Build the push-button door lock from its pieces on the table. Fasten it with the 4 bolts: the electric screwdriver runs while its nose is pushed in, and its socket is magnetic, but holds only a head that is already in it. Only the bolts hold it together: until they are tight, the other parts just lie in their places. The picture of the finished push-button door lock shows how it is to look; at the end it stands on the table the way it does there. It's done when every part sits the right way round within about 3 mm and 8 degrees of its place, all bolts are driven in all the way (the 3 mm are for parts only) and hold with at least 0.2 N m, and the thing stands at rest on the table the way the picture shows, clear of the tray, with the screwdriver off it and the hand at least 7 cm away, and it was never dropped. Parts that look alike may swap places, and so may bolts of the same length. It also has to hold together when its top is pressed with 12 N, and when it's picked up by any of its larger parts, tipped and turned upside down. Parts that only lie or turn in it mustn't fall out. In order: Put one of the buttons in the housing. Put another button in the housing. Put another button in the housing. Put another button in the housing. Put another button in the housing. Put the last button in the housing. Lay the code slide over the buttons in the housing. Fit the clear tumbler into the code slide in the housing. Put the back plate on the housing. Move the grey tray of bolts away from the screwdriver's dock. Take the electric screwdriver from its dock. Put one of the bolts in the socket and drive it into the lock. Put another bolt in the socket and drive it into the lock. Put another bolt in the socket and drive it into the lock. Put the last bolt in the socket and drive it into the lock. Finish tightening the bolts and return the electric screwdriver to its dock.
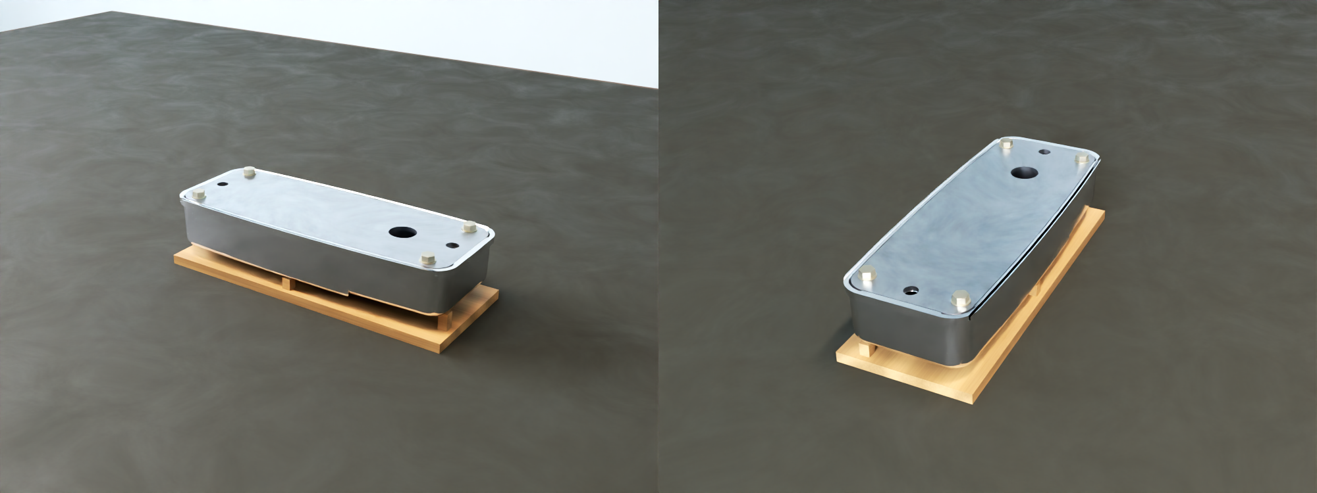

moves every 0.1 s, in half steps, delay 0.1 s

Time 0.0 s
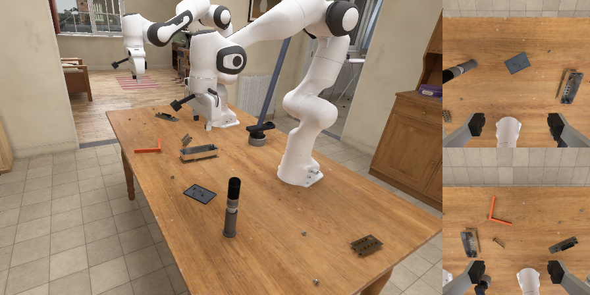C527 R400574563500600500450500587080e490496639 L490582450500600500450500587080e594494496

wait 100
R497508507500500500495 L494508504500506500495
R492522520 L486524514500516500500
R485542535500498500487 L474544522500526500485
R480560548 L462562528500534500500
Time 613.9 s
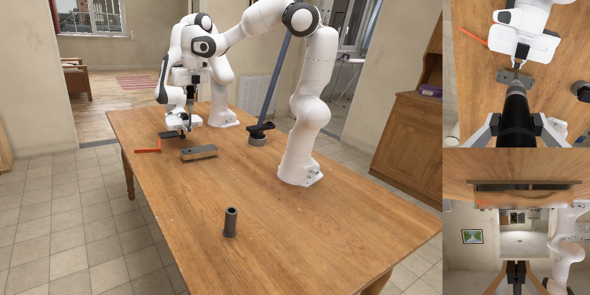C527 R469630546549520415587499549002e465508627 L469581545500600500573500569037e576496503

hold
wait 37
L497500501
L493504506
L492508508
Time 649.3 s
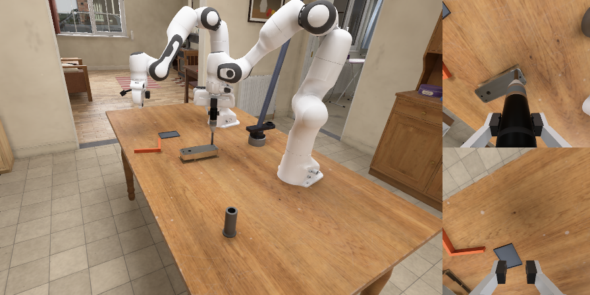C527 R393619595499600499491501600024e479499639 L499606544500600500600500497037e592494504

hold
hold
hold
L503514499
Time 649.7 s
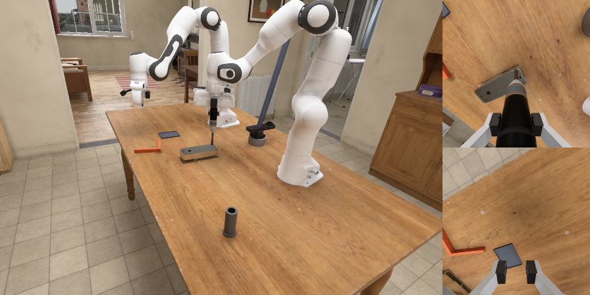C527 R393619595499600499491501600024e479499639 L499606544500600500600500497037e592494504

hold
hold
hold
hold
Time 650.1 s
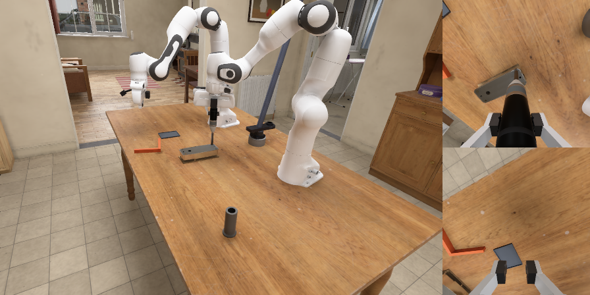C527 R393619595499600499491501600024e479499639 L498606544500600500600500498037e592494504

hold
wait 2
L501508498
L500502500
L500496500
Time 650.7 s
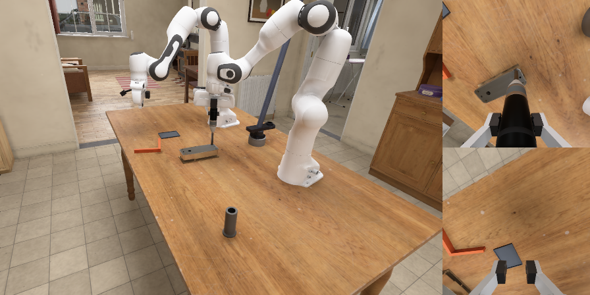C527 R393619595499600499491501600024e479499639 L498606544500600500600500497037e592494504

L503490499
L503486499
L500478500
L500470500
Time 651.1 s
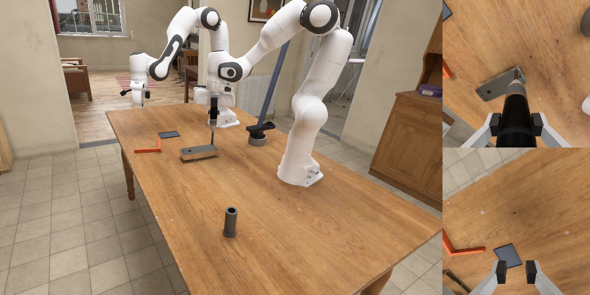C527 R393619595499600499491501600024e479499639 L499604544500600500600500497037e594494504

L500466500
L499474502
hold
hold
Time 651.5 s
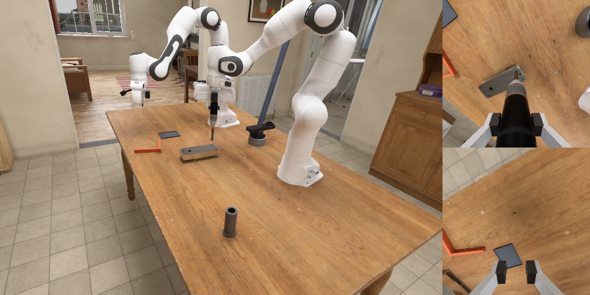C527 R393619595499600499491501600024e479499639 L499599544500600500600500497037e597494503

hold
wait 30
L504494491500498500500
L511490474500496500500
L516488461500494500500
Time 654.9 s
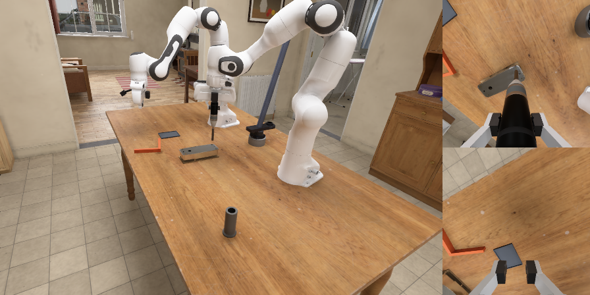C527 R393619595499600499491501600024e479499639 L499599543500600500600500498037e598494503

L520492456500492500500
L520498463500492500500
L516504472500494500500
L510506482
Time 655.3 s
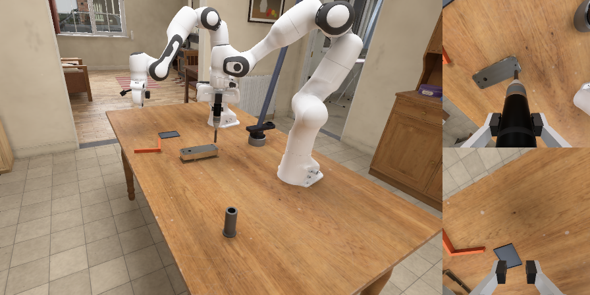C527 R393619595499600499491501600024e479499639 L503597535499600500600501503037e605494502

L504504491500498500500
hold
hold
hold
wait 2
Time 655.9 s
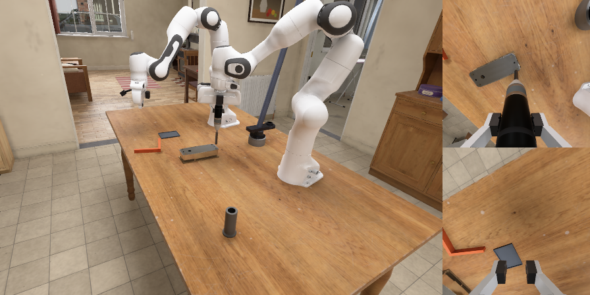C527 R393619595499600499491501600024e479499639 L504599533499600500600501505037e607495502

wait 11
L502506501
L504516502
L504518502
L502514501
L500512500
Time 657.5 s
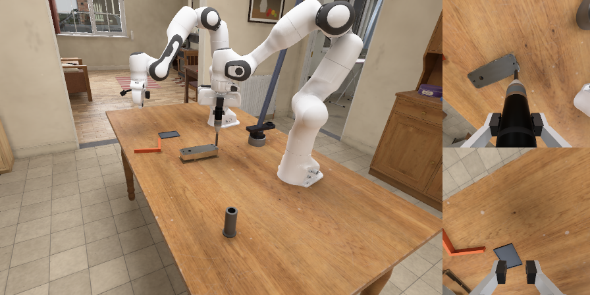C527 R393619595499600499491501600024e479499639 L505601533499600500600501505037e605494502

L500510500
hold
hold
L500498500
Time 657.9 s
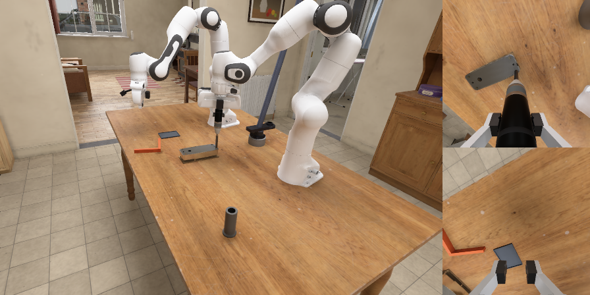C527 R393619595499600499491501600024e479499639 L505604533499600500600501505037e604494502

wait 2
L500502500
L500506500
L500510500
L500512500
hold
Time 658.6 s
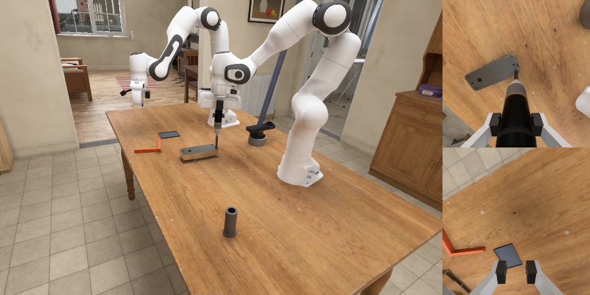C527 R393619595499600499491501600024e479499639 L504605533499600500600501505037e603494502

hold
L500506500
hold
L502508501500500500500
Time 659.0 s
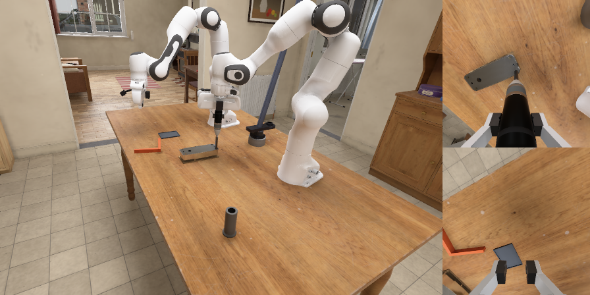C527 R393619595499600499491501600024e479499639 L504605533499600500600501505037e602494502

L500508500
hold
L502508501
hold
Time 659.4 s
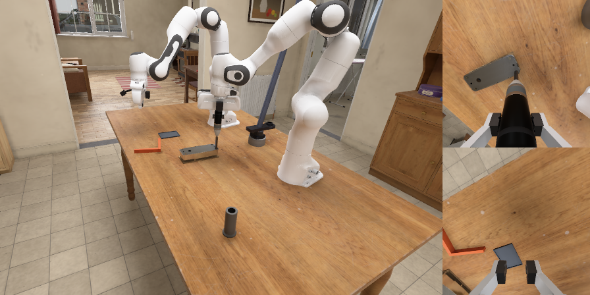C527 R393619595499600499491501600024e479499639 L504606533500600500600500505037e601494502

hold
hold
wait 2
L500504500e492498488
L502496501
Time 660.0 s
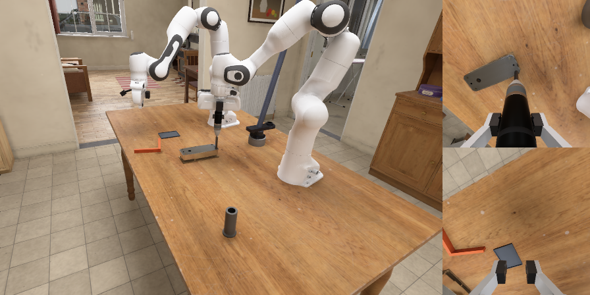C527 R393619595499600499491501600024e479499639 L504606533499600500600501505037e601494502

L503490499
L503484499
L500474500
L499464502
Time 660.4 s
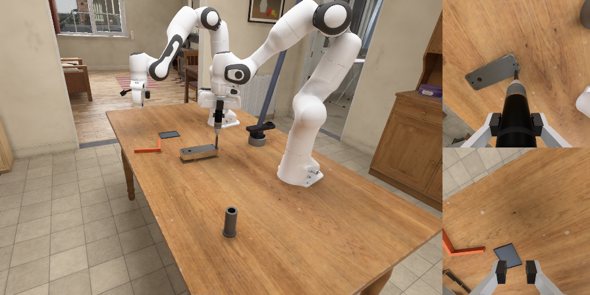C527 R393619595499600499491501600024e479499639 L505604533499600500600501505037e603494501

L499466502
L500478500
hold
hold
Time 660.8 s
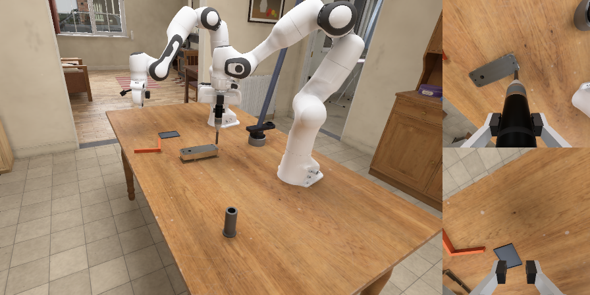C527 R393619595499600499491501600024e479499639 L505598533499600500600501505037e606494500

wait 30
L498498499
L482496490500490500500
L465492481500478500500
L445486471500466500500
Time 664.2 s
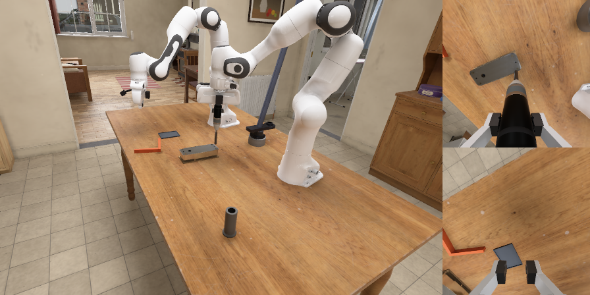C527 R393619595499600499491501600024e479499639 L502598532499600500600501510037e605494500

L430482464500460500500
L418478462500454500500
L415478460500452500500
L416484458499448502500
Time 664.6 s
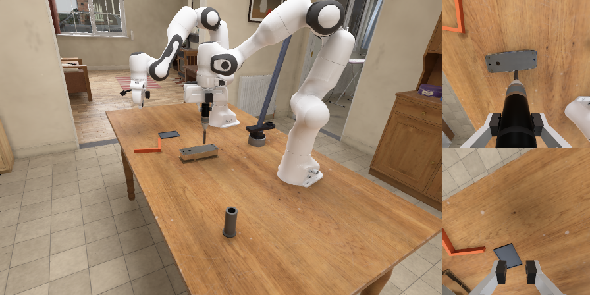C527 R393619595499600499491501600024e479499639 L487594524500600500591500541037e595494501

L420496458499444502500
L432506465500446500500
L446516473500452500500
L466522484499464502500
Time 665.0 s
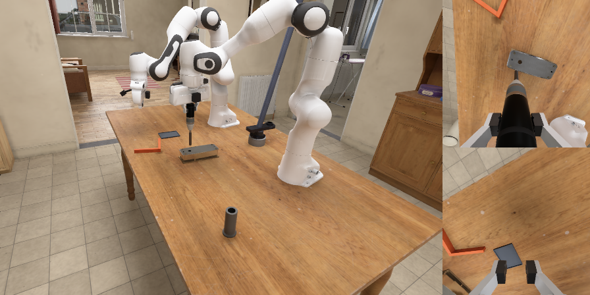C527 R393619595499600499491501600024e479499639 L471594516501600500568499573037e580495499

L482524490499476502500
L493514497500488500500
hold
hold
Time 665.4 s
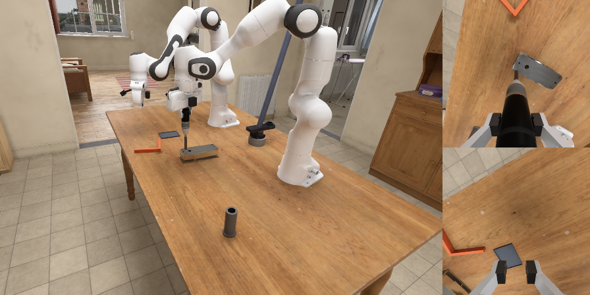C527 R393619595499600499491500600024e479499639 L467599514501600500556500583037e574497498

hold
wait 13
L500504500
L500514500
L500518500
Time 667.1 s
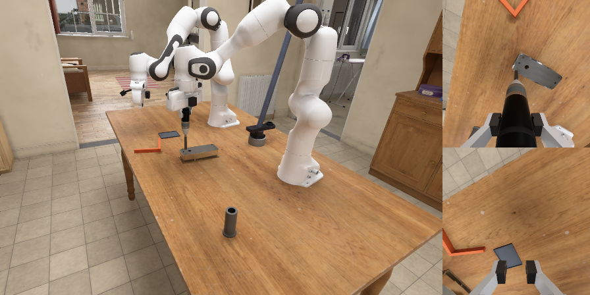C527 R393619595499600499491501600024e479499639 L467599514500600500556500583037e574497498

L500516500
L499510502
L499510502
L500506500
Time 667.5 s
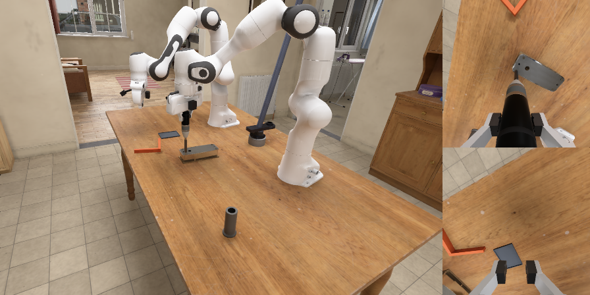C527 R393619595499600499491500600024e479499639 L467603514501600500556500583037e572497498

hold
hold
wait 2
L500500500
L500504500
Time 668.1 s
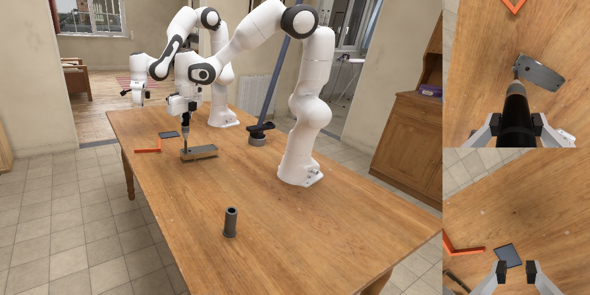C527 R393619595499600499491501600024e479499639 L467604514501600500556500583037e571497498

L500510500
L500512500
L500514500
hold
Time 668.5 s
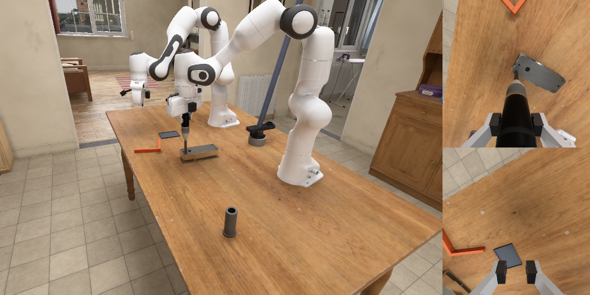C527 R393619595499600499491501600024e479499639 L467605514501600500556500583037e570498498

L500508500
L500508500
hold
L502510501
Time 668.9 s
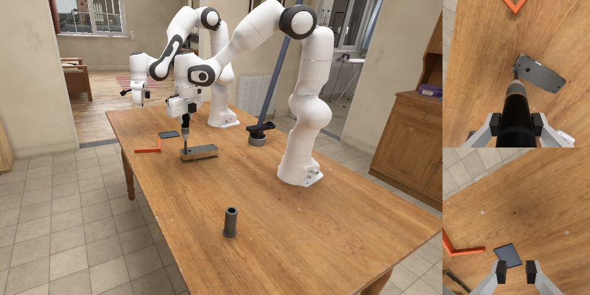C527 R393619595499600499491501600024e479499639 L467606514501600500555500583037e570498498

hold
hold
L500510500
hold
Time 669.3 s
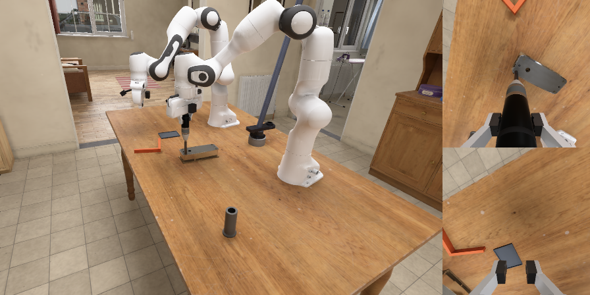C527 R393619595499600499491501600024e479499639 L467606514501600500556500583037e570498498

hold
L502510501499500502500
hold
hold
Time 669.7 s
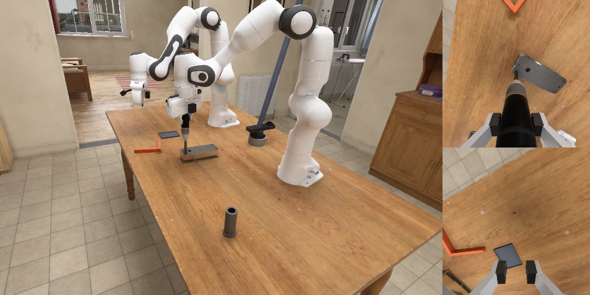C527 R393619595499600499491501600024e479499639 L467606515501600500556500583037e570498498

L501508498
L501502498
L500494500
L502488501
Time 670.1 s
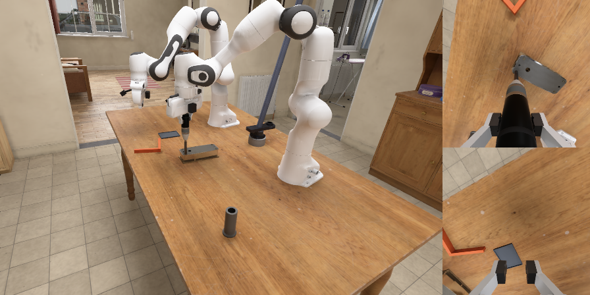C527 R393619595499600499491501600024e479499639 L467605514501600500556500583037e570498498

L503482499
L501468498
L498460499
L499470502
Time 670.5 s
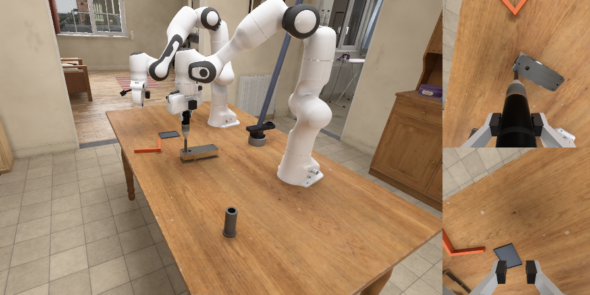C527 R393619595499600499491501600024e479499639 L467601514500600499556500583037e572497498

hold
hold
hold
hold
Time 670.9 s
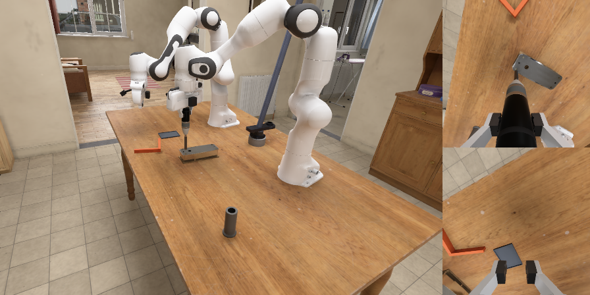C527 R393619595499600499491501600024e479499639 L467599515500600499556500583037e574497499

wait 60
L501498498
L505496483
L514492462500498500500
L525486439500496500500
L535484426500496500500
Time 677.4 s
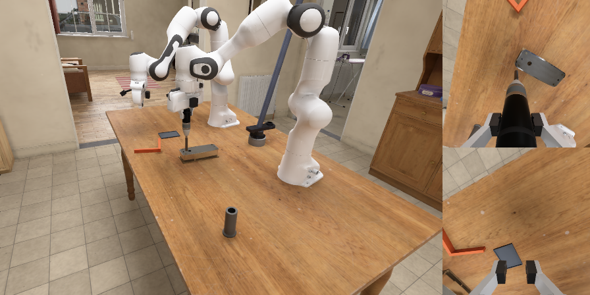C527 R393619595499600499491501600024e479499639 L469598509500600499555500583037e576496498

L540482415500494500500
L543482407500494500500
L542480405500494500500
L542480405499492497500
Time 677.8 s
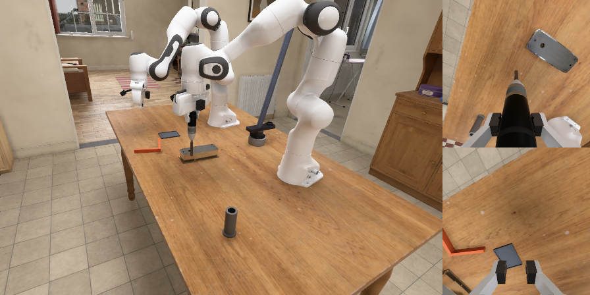C527 R393619595499600499491501600024e479499639 L478595491500600500552500585037e586494497

L544478406499492497500
L544478406498492499500
L544480406500490500500
L542482409500490500500
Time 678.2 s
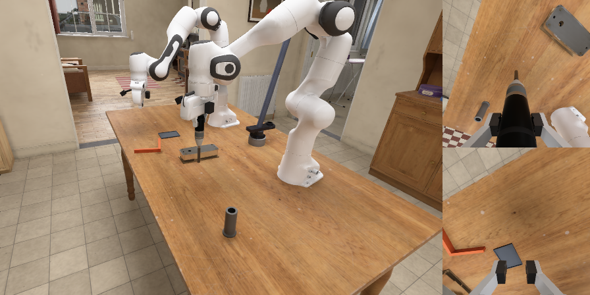C527 R393619595499600499491501600024e479499639 L487591470500600499547500588037e594494496

L542480409500490500500
L543480407498488499500
L544482406498488499500
L544482406498488499500
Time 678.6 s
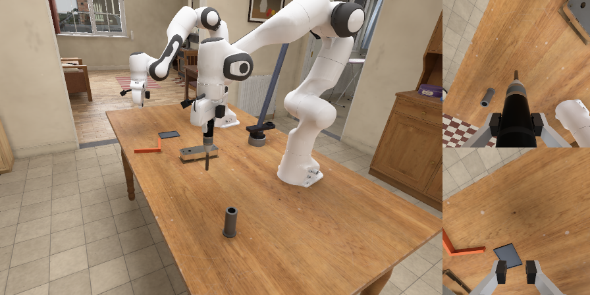C527 R393619595499600499491501600024e479499639 L497587450500600500540500592037e599494496

L544482406500484500500
L544482406500482500500
L544484406498482499500
L546486406498480499500
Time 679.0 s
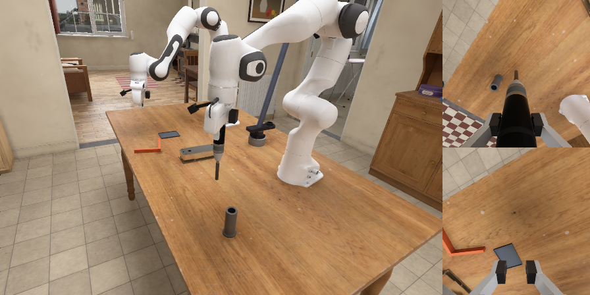C527 R393619595499600499491501600024e479499639 L506584430500600500529500596037e600494494

L542492409500474500500
L539500412500468500500
L531508426498466499500
L523516440498468499500
